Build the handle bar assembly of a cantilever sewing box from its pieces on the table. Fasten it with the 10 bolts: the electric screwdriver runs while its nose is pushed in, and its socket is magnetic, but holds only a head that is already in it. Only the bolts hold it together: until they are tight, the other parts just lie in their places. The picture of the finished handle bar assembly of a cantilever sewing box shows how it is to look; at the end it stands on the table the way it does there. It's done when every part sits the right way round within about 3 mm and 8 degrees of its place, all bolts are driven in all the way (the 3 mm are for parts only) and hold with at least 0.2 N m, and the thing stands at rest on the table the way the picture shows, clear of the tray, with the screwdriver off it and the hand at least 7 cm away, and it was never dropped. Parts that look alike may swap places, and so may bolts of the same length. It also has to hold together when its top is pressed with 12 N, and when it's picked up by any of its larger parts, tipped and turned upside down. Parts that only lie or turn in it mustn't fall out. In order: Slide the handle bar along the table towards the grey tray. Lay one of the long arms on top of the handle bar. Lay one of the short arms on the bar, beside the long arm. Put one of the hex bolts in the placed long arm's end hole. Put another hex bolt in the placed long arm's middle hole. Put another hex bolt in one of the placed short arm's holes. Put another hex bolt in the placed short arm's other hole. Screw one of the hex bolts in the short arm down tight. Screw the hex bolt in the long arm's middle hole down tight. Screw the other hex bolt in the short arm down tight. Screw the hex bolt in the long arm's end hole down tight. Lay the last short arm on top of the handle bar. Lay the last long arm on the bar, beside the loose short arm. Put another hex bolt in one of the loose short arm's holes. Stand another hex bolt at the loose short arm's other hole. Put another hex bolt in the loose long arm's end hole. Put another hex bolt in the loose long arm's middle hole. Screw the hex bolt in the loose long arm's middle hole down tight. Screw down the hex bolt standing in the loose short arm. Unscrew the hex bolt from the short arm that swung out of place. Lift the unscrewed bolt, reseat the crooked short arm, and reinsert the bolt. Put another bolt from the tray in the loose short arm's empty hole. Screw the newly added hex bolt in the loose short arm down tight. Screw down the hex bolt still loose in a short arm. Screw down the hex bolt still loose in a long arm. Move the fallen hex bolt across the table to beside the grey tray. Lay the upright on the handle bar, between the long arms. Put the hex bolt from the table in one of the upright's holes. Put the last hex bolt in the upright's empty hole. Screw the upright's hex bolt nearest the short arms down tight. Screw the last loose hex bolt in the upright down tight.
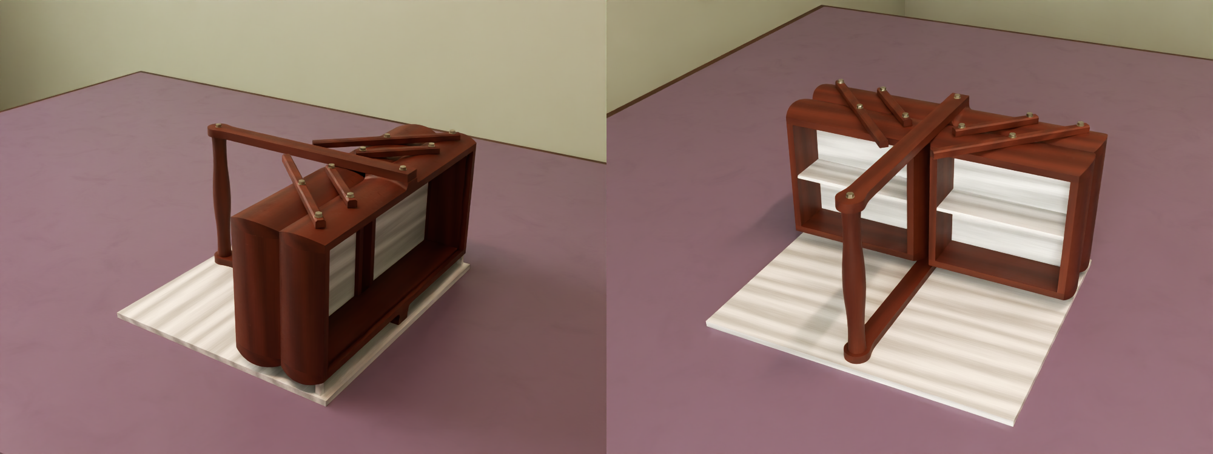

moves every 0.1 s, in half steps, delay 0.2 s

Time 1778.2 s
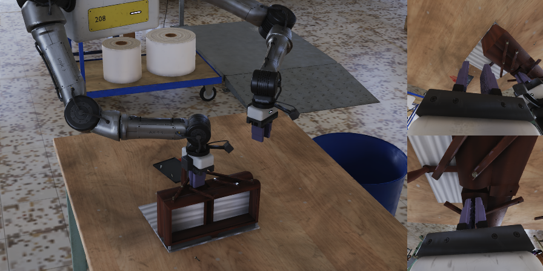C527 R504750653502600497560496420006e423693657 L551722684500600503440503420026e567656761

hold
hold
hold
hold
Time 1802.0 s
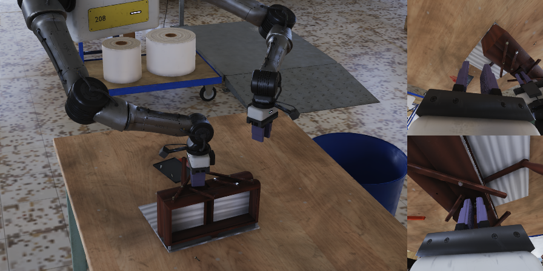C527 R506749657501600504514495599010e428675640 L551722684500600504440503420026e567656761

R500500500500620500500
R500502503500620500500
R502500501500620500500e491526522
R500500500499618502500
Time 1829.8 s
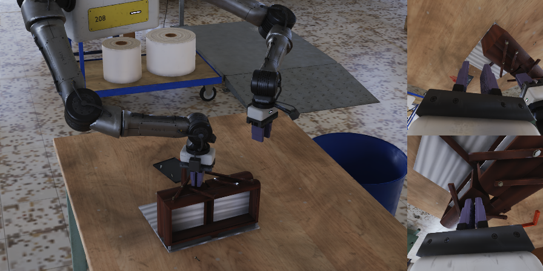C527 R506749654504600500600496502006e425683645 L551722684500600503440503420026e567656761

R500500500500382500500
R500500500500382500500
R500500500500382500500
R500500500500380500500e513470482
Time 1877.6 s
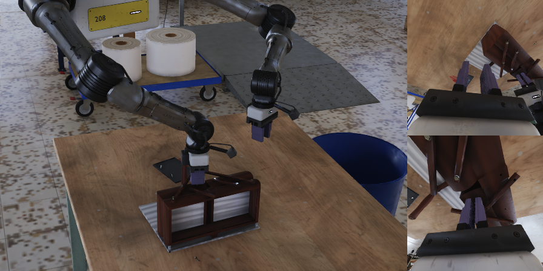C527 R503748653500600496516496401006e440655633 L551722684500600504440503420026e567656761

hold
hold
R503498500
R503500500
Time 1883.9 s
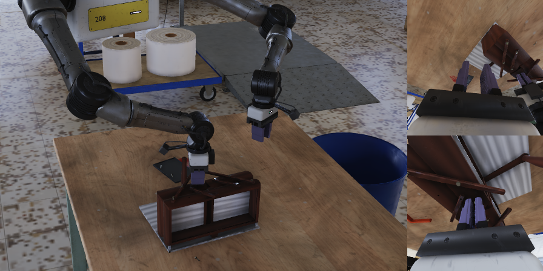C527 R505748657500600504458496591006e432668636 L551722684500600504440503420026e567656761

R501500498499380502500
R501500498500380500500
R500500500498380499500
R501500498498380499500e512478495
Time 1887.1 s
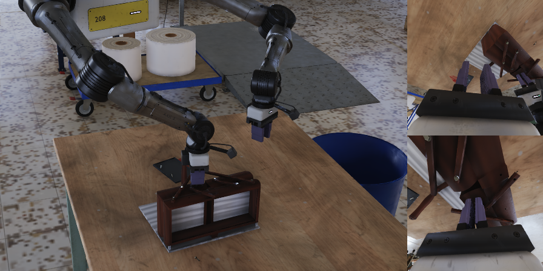C527 R504748653500600496516496401006e440654633 L551722684500600503440503420026e567656761

R500500500501500498514
R500500500501500498506
hold
hold
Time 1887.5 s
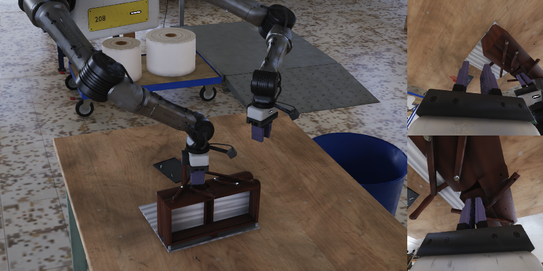C527 R504748653500600497516497401006e440654633 L551722684500600503440503420026e567656761

hold
hold
R500500500500510500500
R500500500500554500500
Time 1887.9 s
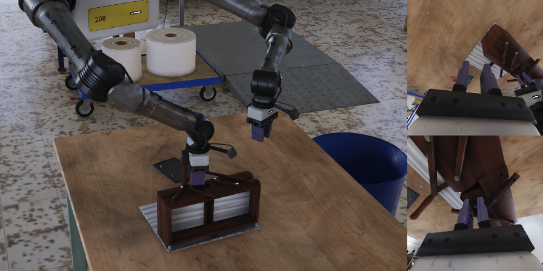C527 R504748653500600497515497401012e440654633 L551722684500600503440503420026e567656761

R501502498500598500500e496508502
R500502500499616502500
R500500500499618502500
R500500500500620500500
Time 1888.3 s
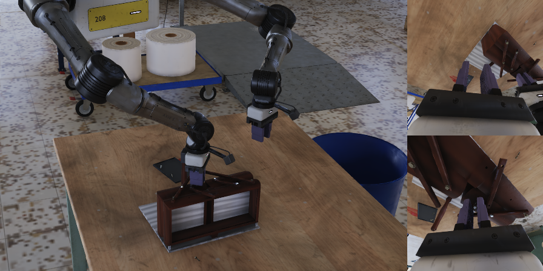C527 R503748654498600497457496410012e439656634 L551722684500600503440503420026e567656761

R500500500500620500500e490514499
R500500500500618500500
R502500501498618499500
R499500502500620500500e489518504
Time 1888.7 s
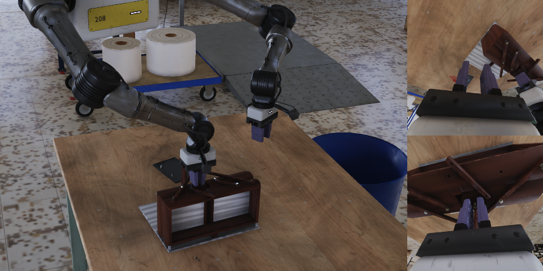C527 R503748656496600500401496488012e437660634 L551722684500600503440503420026e567656761

R500500500500620500500
R501500498500620500500
R500500500500620500500e489520506
R498500499500620500500
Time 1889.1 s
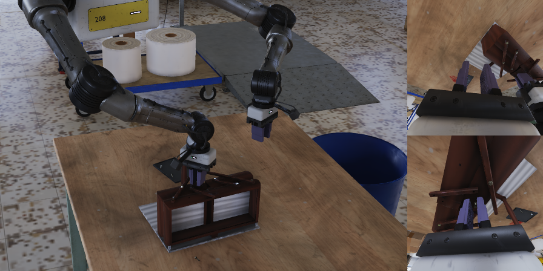C527 R504748657498600503422496562012e434665635 L551722683500600503440503420026e567656761

R500500500500618500500
R499502502500618500500e488522508
R499500502500620500500
R500500500500620500500
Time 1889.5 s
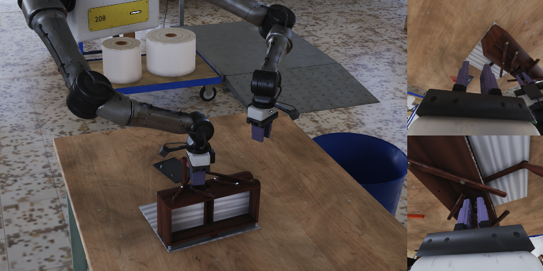C527 R505748657501600504500496600012e431669636 L551722684500600504440503420026e567656761

R500500500500618500500e489526512
R500500500500618500500
R500500500500620500500
R499502502500620500500e488526516
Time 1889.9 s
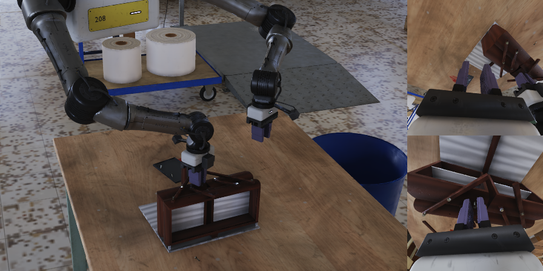C527 R506748655504600502584496554012e428675639 L551722684500600503440503420026e567656761

R500500500500620500500
R501498498500618500500
R499500502500618500488e489528522
R499502502500620500500
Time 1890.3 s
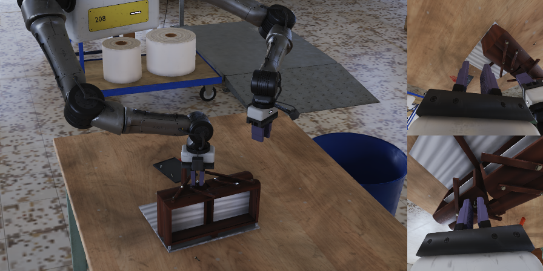C527 R506748654504600499597496478012e426681643 L551722683500600503440503420026e567656761

R500502500498608499500
R500502500499564502500
R500500500500522500500
hold
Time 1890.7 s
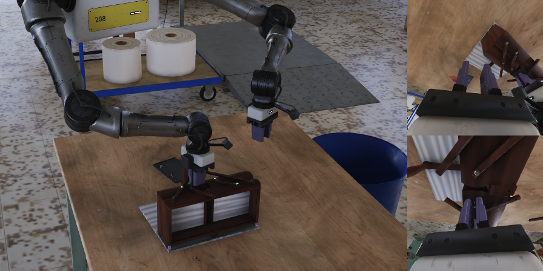C527 R504748653502600497557497418006e424686648 L551722684500600504440503420026e567656761

hold
hold
hold
hold
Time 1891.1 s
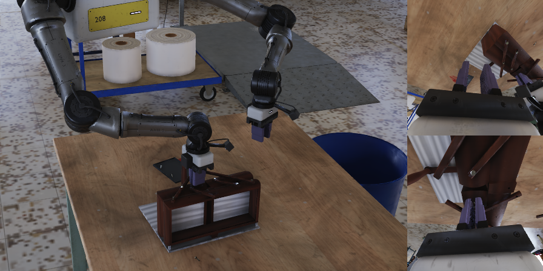C527 R504748653502600497557496418006e424687648 L551722684500600503440503420026e567656761

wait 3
R500500500500488500500
R502500501500444500500e507480483
R502500501500402500500
R502500501500384500500
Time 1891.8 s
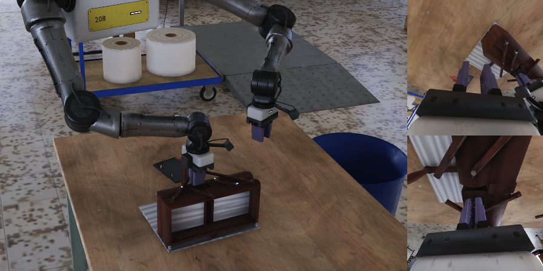C527 R505748653503600497564496423006e424685647 L551722684500600503440503420026e567656761

R502498501500382500500e511470475
R500498500500382500500
R500498500500382500500
R500498500500380500500e513470479
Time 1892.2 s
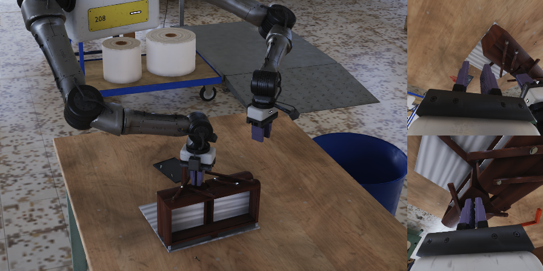C527 R506748654504600500599496510006e427679641 L551722683500600503440503420026e567656761

R500500500500380500500
R500500500502382501500
R500500500499382502500e515472486
R500500500500380500500
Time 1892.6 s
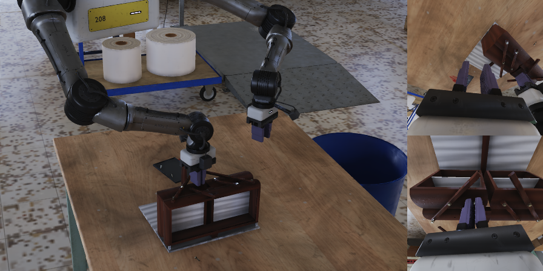C527 R506748656504600503563495577006e429673638 L551722684500600503440503420026e567656761

R498498499500380500500
R498498499500382500500e514474491
R498498499498382499500
R498498499497380500500
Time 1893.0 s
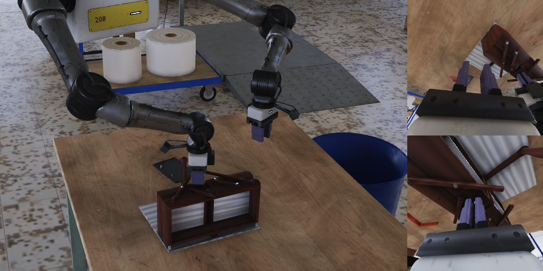C527 R505748657500600505469495595006e432667635 L551722684500600503440503420026e567656761

R500498497497380500500e515474495
R500498497499380502500
R500498497500382500500
R500498497500382500500
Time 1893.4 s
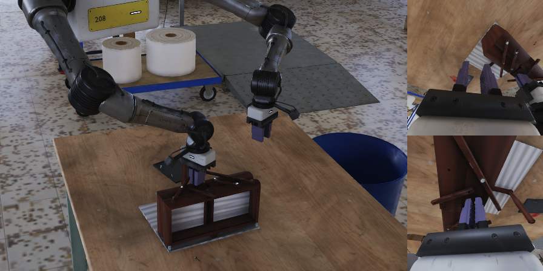C527 R503748657497600502406496534006e435662634 L551722684500600504440503420026e567656761

R500500497498380499500e515478495
R501500498498380499500
R501498498498382499500
R501498498498382499500
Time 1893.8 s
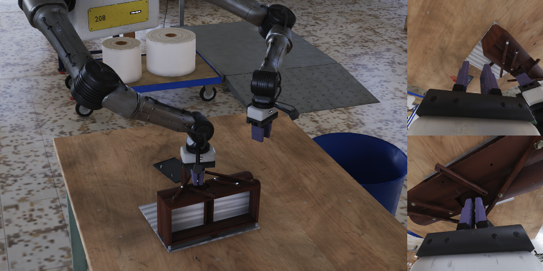C527 R502748656496600499409496458006e437658633 L551722684500600504440503420026e567656761

R503498500500380500500e513482501
R503498500500380500500
R503500500500392500500
R502500501501436498500
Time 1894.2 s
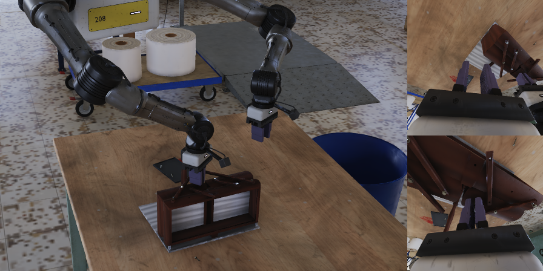C527 R503748654498600497476496403006e440655633 L551722684500600503440503420026e567656761

R502498501501478498500
hold
hold
R502496501
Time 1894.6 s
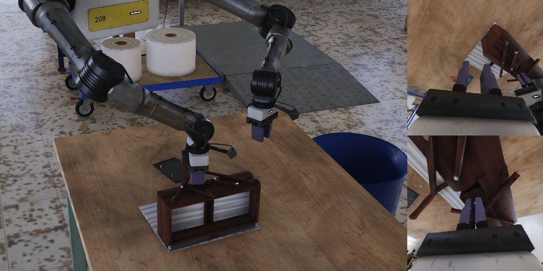C527 R503748653500600496516496401006e440655633 L551722684500600503440503420026e567656761

hold
R503494500
hold
R498500499
hold
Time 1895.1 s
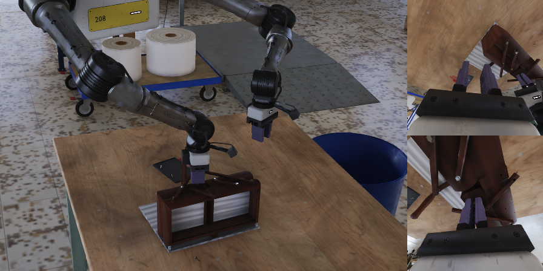C527 R504747653500600497516497401006e440654633 L551722684500600503440503420026e567656761

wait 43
R500498500
R500492500e504488498
R501484498
R501474498
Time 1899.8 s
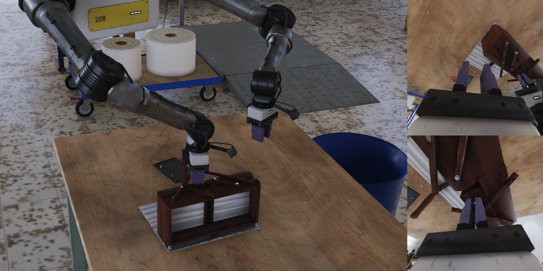C527 R504746653500600497516497401006e440653633 L551722684500600504440503420026e567656761

R497466497
R490460494
R472464486
R444476472
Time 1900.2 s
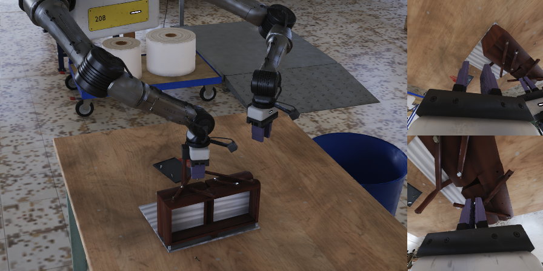C527 R503741653500600496516496401006e439648630 L551722684500600503440503420026e567656761

R420490461
R408496456e428476452
R406496455 L489504491
R408494456 L464516468
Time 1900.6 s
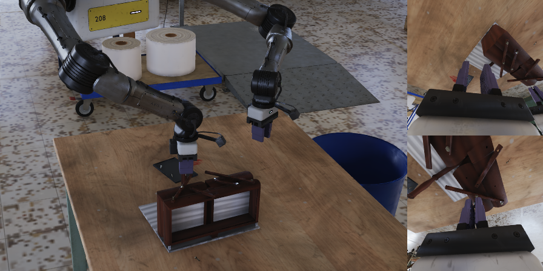C527 R487736645501600496516496401006e426643620 L551722684500600503440503420026e567656761

R408496453 L440526444
R408498451 L428530434
R409500452 L426530432e464528420
R415498457 L428532434
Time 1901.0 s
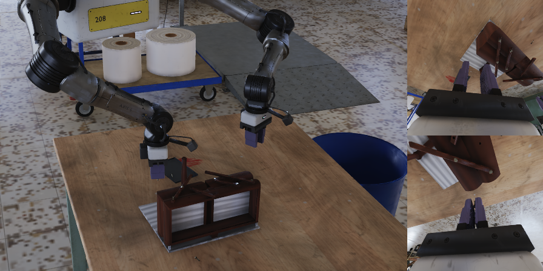C527 R470735637501600496516496401006e407639612 L542726675500600504440503420026e563662749

R423496464 L429532435
R437496471e443480492 L427532438
R452498479 L427528438
R469498486 L432526438
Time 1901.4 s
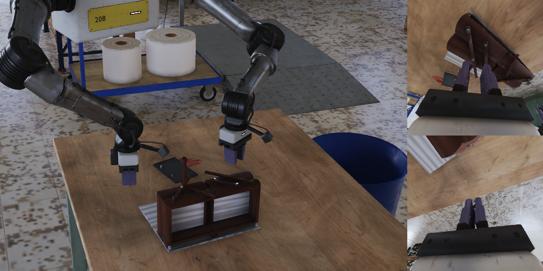C527 R452734628500600496516496401006e391635610 L526733661500600504440503420026e552668733

R483500493 L438524443
L450520454
L464516465
L474510478
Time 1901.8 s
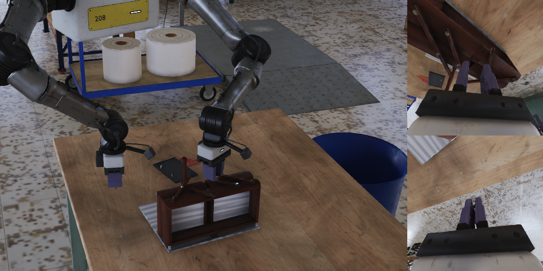C527 R446734625500600496516496401006e387634609 L511739647500600504440503420026e540671720

R500500500 L484506488
hold
hold
hold
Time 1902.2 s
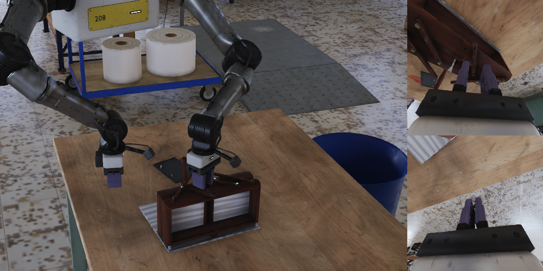C527 R446734625500600496516496401006e387634609 L507740644500600504440503420026e536672716

hold
hold
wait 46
L500506500500494500500
L502516501500490500500
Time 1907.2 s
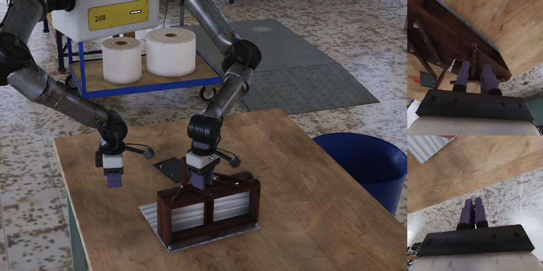C527 R446734625500600496516496401006e387634609 L507740644500600504440503420026e536672717

L502526504500486500500
L503528505500484500500
L503522503500488500500
L504516501500494500500
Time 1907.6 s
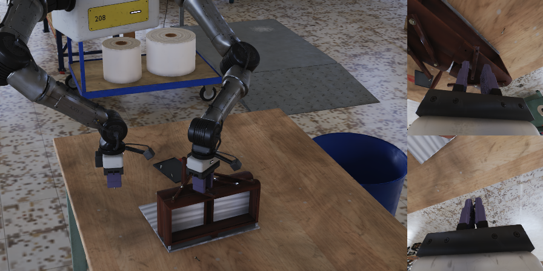C527 R446734625500600496516496401006e387634609 L507745645500600504448503415026e535675717

L503510500
L500508500
hold
L500502500
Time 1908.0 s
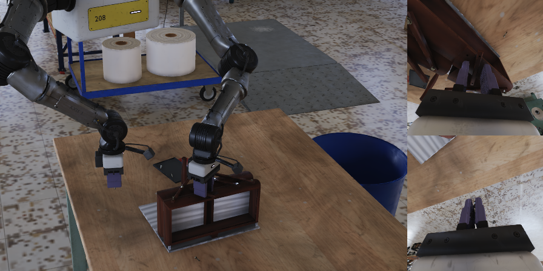C527 R446734625500600496516496401006e387634609 L508748645500600504450503413026e534676717

L500500500498500499474
hold
L500500500500500500500
hold
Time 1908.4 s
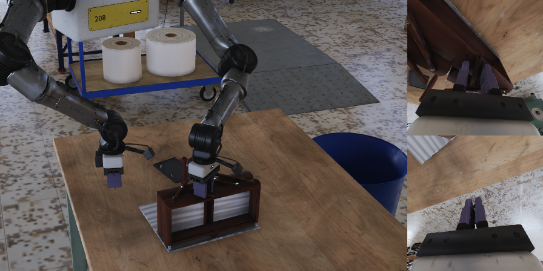C527 R446734625500600496516496401006e387634609 L508748645500600503450503413025e534676718

hold
hold
hold
hold
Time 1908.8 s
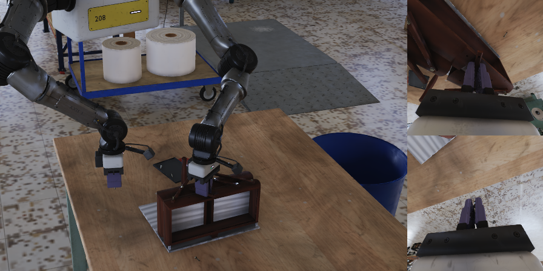C527 R446734625500600496516496401006e387634609 L508748645500600503450503413007e534676717

hold
hold
hold
hold
